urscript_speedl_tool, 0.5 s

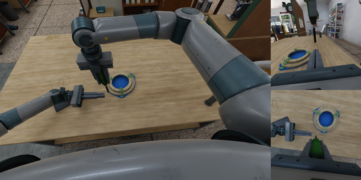R -155 476 329, -1 100 1, 99 1 11, 34. L -197 626 327, 98 15 11, 12 -6 -99, 2. Camera 706, 0 86 50, 100 0 0

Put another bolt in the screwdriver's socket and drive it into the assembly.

speedl(in_tool([0.000, 0.000, 0.000, 0.00, 0.00, 0.00]), a=5) # right
rq_move(208) # right
speedl(in_tool([0.013, 0.003, 0.028, 0.00, 0.02, 0.05]), a=5) # left
rq_move(255) # left
